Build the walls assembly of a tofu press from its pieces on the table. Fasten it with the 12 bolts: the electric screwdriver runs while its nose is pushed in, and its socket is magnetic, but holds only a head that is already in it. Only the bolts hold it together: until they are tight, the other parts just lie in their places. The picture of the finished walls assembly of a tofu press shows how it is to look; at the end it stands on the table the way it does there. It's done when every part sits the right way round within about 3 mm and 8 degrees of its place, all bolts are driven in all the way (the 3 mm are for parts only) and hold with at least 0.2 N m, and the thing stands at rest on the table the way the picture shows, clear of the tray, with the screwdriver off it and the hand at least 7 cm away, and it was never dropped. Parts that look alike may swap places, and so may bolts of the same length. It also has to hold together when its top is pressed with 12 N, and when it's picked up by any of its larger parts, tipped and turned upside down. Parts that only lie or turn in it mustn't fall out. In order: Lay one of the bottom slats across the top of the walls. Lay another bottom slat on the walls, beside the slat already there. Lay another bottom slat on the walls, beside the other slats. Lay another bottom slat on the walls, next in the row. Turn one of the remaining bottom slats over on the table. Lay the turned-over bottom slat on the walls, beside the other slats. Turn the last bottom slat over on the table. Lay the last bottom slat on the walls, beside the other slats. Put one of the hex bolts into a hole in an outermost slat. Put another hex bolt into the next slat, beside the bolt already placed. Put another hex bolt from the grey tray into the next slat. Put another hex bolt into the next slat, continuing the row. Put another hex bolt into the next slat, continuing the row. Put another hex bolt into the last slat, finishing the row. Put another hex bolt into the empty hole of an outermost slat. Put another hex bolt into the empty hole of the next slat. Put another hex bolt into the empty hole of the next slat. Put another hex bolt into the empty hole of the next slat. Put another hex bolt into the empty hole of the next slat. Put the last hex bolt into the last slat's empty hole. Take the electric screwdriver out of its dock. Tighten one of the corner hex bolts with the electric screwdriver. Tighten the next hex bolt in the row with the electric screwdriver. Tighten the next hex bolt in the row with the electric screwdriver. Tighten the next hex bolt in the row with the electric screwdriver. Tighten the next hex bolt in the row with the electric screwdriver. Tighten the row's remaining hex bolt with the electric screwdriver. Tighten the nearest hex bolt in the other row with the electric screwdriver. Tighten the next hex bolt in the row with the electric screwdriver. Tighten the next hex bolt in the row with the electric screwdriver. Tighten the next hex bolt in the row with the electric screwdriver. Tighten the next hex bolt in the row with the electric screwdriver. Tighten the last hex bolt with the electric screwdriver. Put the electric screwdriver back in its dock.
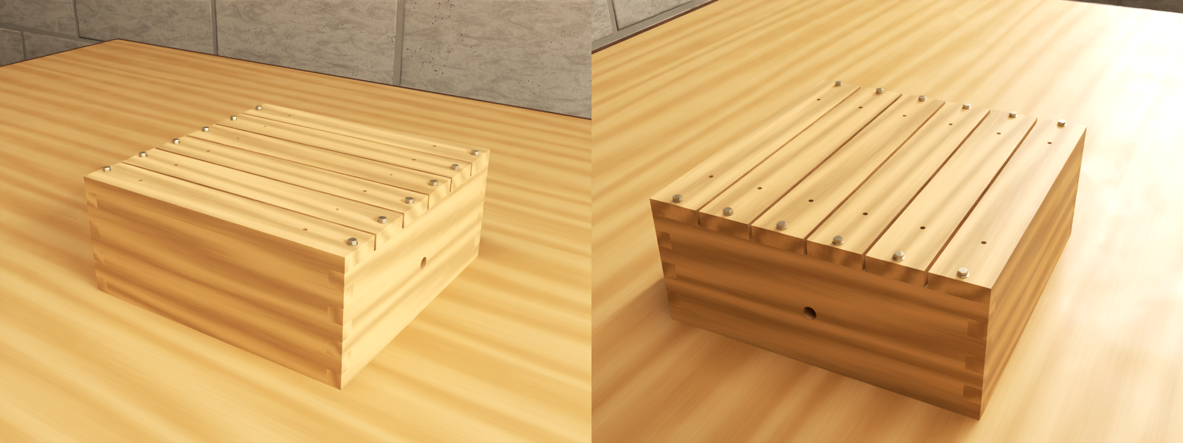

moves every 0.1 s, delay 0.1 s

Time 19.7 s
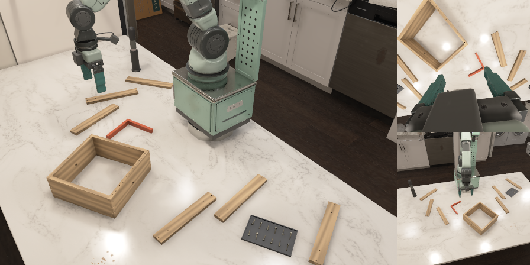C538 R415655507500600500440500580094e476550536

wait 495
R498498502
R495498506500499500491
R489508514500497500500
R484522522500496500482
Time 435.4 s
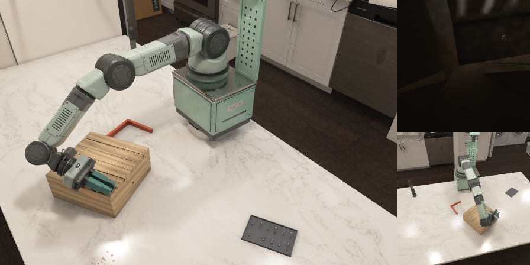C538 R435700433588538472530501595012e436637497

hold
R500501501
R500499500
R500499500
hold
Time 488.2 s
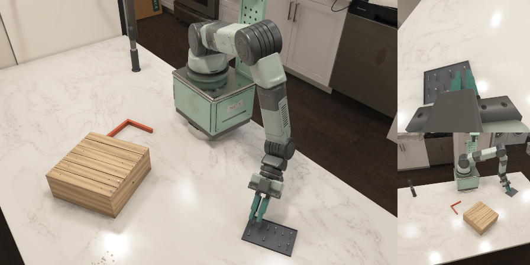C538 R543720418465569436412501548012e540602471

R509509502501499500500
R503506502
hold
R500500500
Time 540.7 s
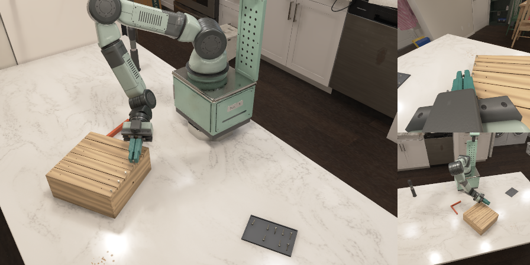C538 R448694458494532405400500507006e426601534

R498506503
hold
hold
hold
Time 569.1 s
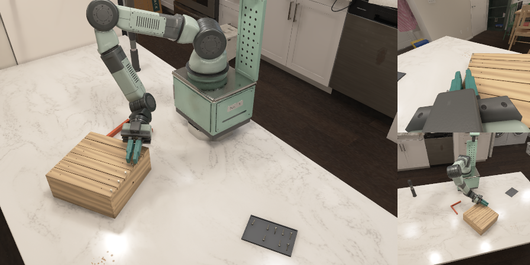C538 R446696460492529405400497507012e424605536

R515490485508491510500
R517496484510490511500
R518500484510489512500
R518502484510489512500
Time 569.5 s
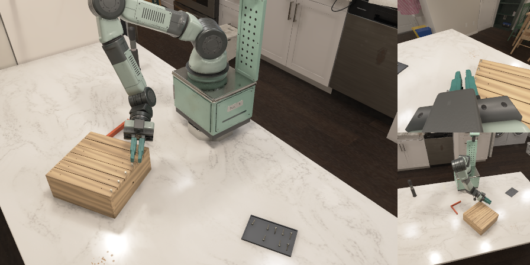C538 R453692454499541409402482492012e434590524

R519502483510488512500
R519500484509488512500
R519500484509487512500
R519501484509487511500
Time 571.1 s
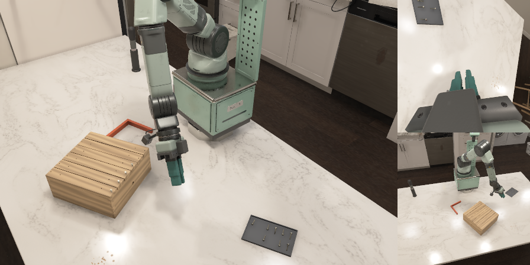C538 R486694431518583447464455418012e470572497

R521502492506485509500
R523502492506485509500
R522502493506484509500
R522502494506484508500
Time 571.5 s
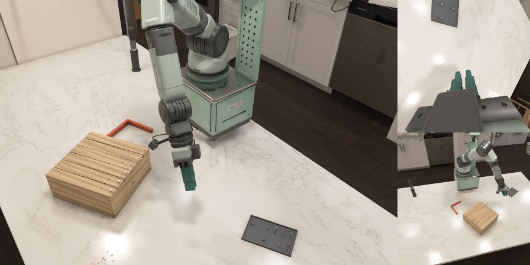C538 R496694427517590459490460409012e473573493

R523503494506484508500
R525503494506483508500
R525503495506483508500
R524502496506484508500
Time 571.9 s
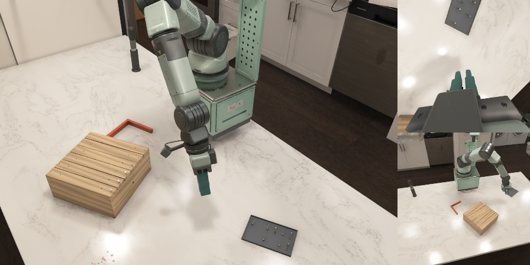C538 R505696424514595472517470406012e474578488

R525502496506484507500
R525503496506484507500
R524503497506483507500
R525504498507483507500
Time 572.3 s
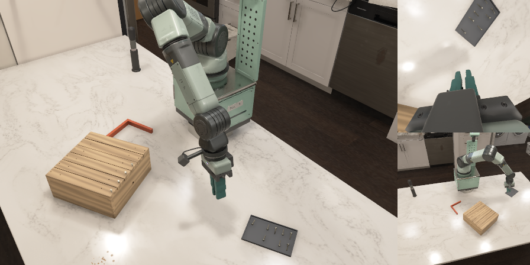C538 R517697422508599485545483412012e480585480

R523505498507483507500
R525505498506483507500
R526507499506483506500
R525508499507484506500
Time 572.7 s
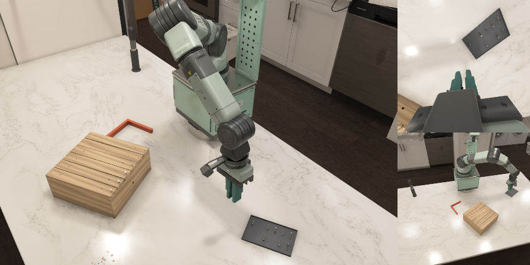C538 R528699421501600496567497426012e488592473

R524512500507483506500
R524518501507483506500
R519531502505487505500
R514541501504491503500
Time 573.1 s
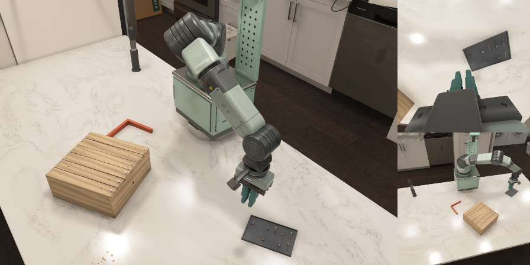C538 R537704421493600505581508442012e495599468

R507542500502495502500
R503537499501497501500
R501528499
R501517499
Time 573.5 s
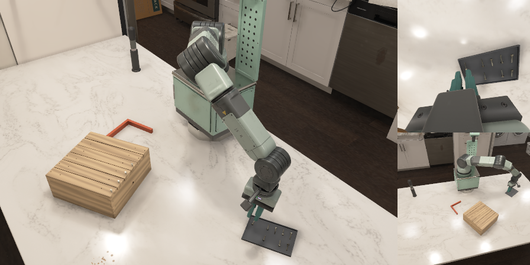C538 R541722421489599509586514451012e503614462

R501507499
hold
hold
R500500500
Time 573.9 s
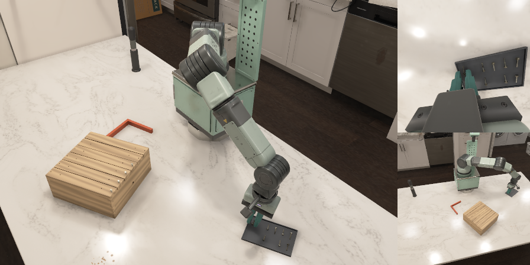C538 R541725421489599509586514451012e503616462

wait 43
R500502500
R499504500
R499505499500500501500
R499505499
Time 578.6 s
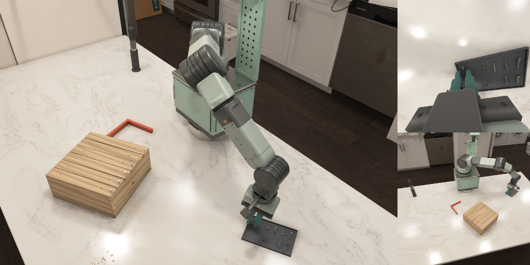C538 R541726421489599508586514451012e503616462

R500505500
R500504500
R501503500
hold
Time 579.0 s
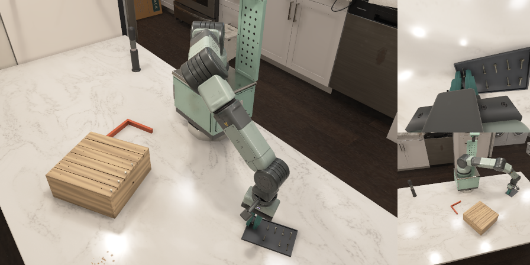C538 R541728421488599509586515451012e504618461

hold
hold
hold
R500501500500500500488
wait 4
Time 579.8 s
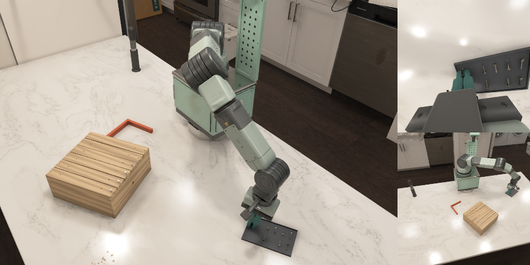C538 R541728421488599509586515451006e504618461

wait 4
Re512492501
hold
hold
hold
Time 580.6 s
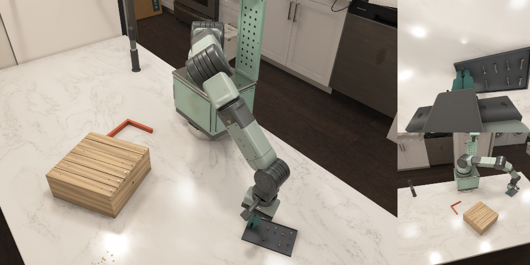C538 R541728421488599509586515451006e507616462

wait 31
R498498500
R494493501499501501500
R486487501497504503500
R476485502496508506500
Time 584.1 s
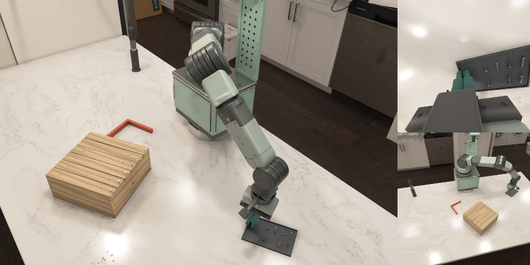C538 R538725421486599507585515449006e506612462

R466485503494511509500
R461486505493512511500
R459487506493513512500
R459488507494513512500
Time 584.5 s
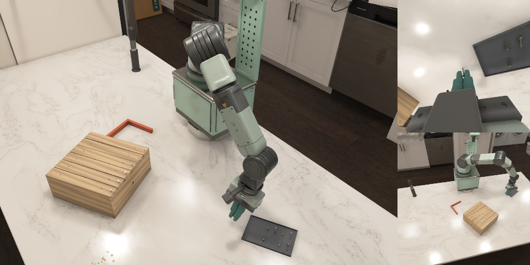C538 R522719423473596501571521433006e506601466

R460488508494513513500
R459487509493513513500
R459486511493513513500
R460485514493513513500
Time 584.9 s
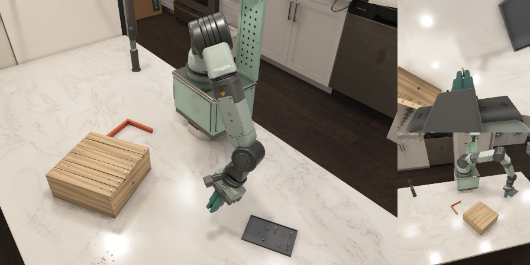C538 R507714427458591499555525420006e508596468

R464486515494513513500
R465488515494513513500
R466489515494513513500
R465488518494513513500
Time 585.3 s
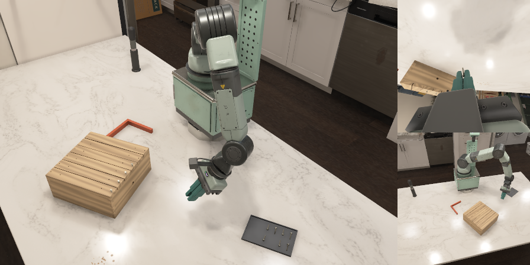C538 R489708434439579502530526408006e512590471

R467488519494512513500
R467488520494512514500
R469489521495512514500
R469490523495512514500
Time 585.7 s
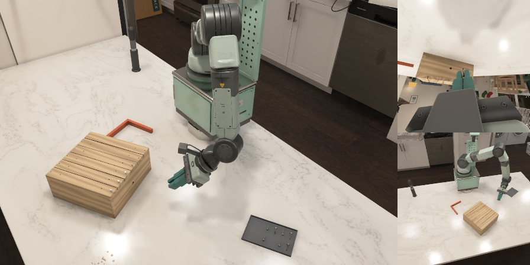C538 R477704442427568507512522403006e515589471

R468490525495512515500
R470489525496512515500
R472489525496511515500
R473490526496511515500
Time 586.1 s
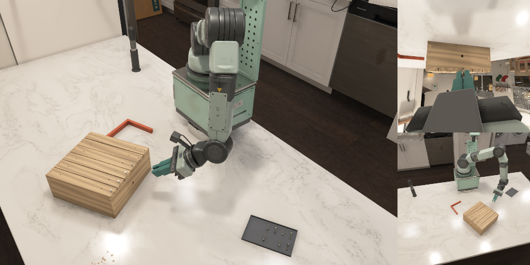C538 R464699453416552517490515402006e517592470

R474491527496511515500
R475492529496511516500
R479494528497510515500
R484496523498508512500
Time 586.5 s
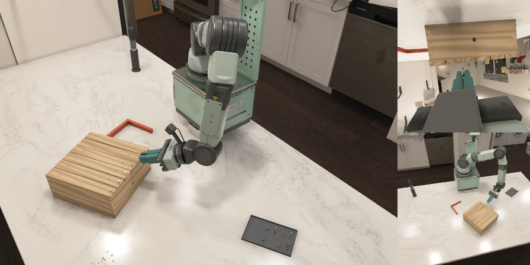C538 R452696466410531530470504405006e518599467

R489500516499505508500
R494505509500503505500
R498506504500502503500
hold
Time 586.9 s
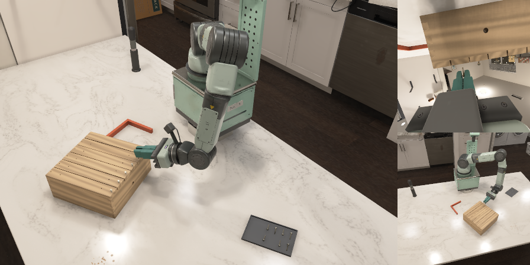C538 R449697471409523535464501407006e519604465

hold
R500500500
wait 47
R500501500
R501502500
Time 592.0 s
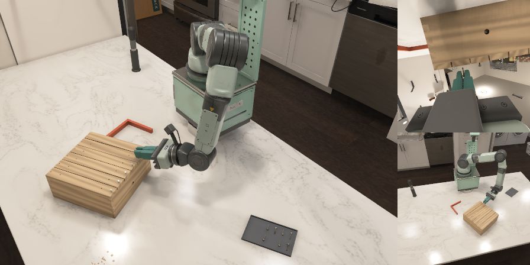C538 R449697471409523535464501407006e519604465

R501503500
R500503500
R500503500
R500502500
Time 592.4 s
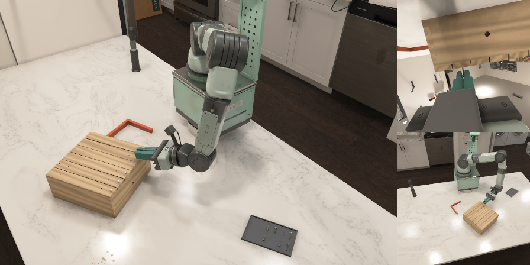C538 R449698471409523535464501407006e519606465

R500502500
R500502500
hold
hold
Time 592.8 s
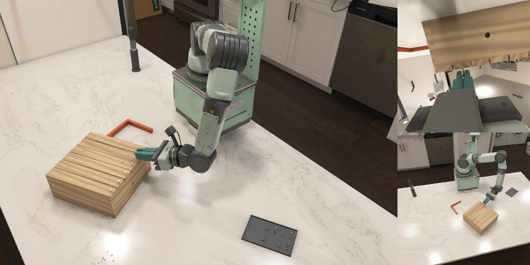C538 R450699471409523535464501407006e519606464

hold
R500501500
hold
hold
hold
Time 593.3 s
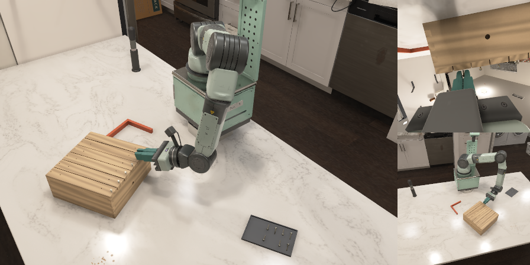C538 R450699471409523535464501407006e519607464

hold
hold
hold
hold
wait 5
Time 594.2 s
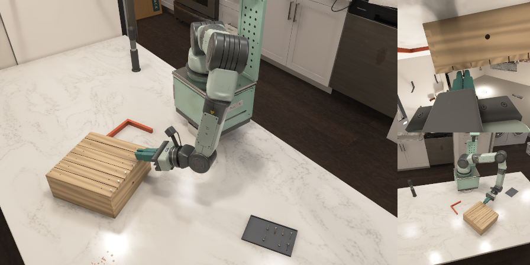C538 R450699471409523535464501407006e519607464

R500500500500500500515
R500500500500500500506
hold
hold
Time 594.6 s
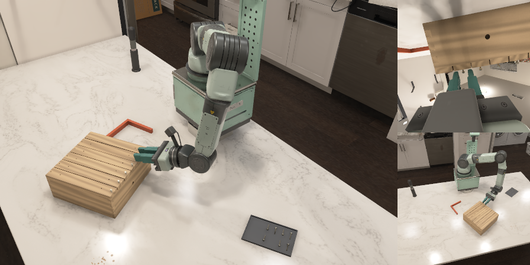C538 R450699471409523535464501407021e519607464

hold
hold
hold
hold
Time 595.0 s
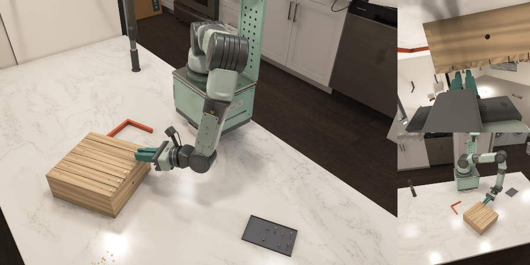C538 R450699471409523535464501407012e519607464

hold
hold
hold
hold
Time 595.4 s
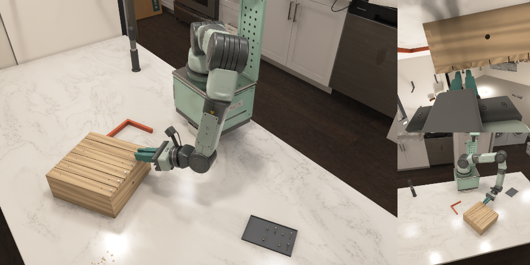C538 R450699471409523535464501407012e519607464

hold
hold
hold
hold
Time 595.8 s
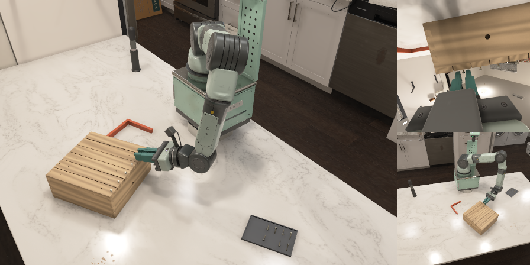C538 R450699471409523535464501407012e519607464

hold
hold
hold
hold
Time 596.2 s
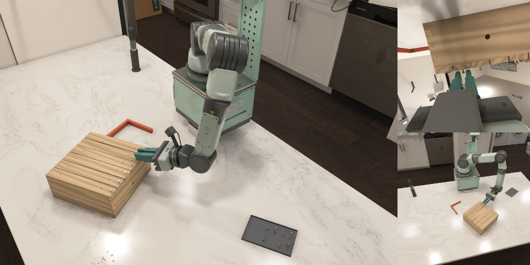C538 R450699471409523535464501407012e519607464

hold
hold
hold
hold
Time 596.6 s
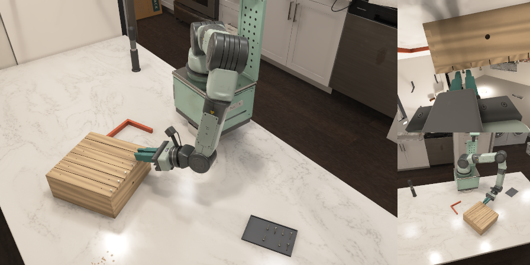C538 R450699471409523535464501407012e519607464

hold
hold
hold
hold
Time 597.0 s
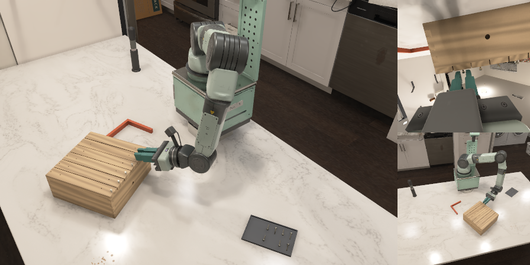C538 R450699471409523535464501407012e519607464

hold
hold
hold
hold
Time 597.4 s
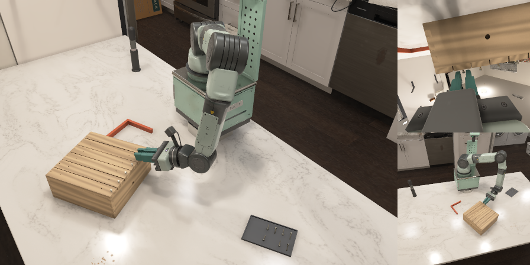C538 R450699471409523535464501407012e519607464

hold
hold
hold
hold
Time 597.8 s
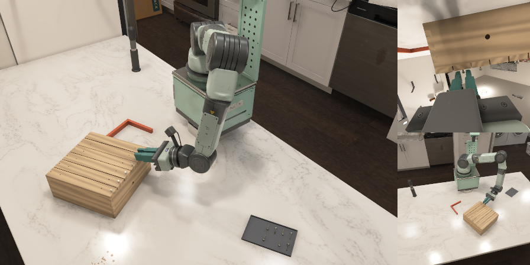C538 R450699471409523535464501407012e519607464

hold
hold
hold
hold
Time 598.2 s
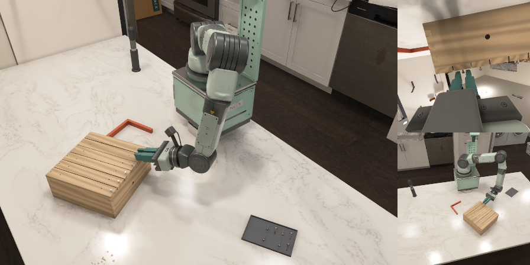C538 R450699471409523535464501407012e519607464

hold
hold
hold
hold
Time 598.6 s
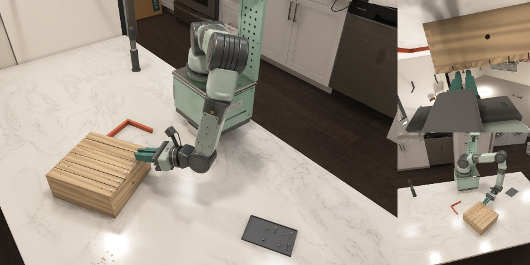C538 R450699471409523535464501407012e519607464

hold
hold
hold
hold
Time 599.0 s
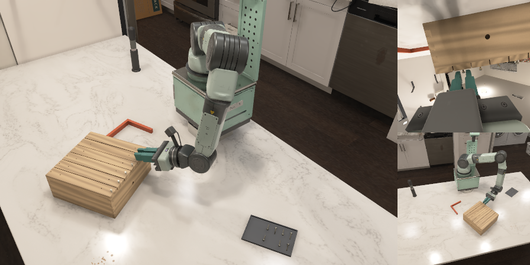C538 R450699471409523535464501407012e519607464

hold
hold
hold
hold
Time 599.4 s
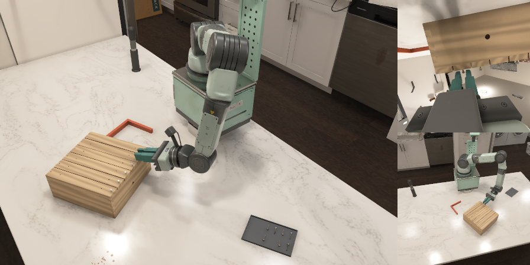C538 R450699471409523535464501407012e519607464

hold
hold
hold
hold
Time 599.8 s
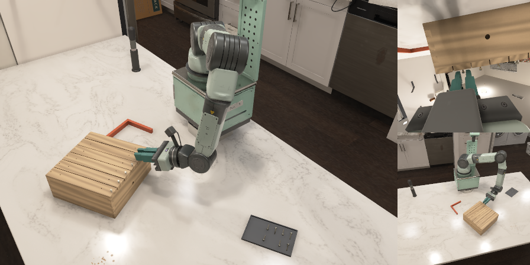C538 R450699471409523535464501407012e519607464

hold
hold
hold
hold
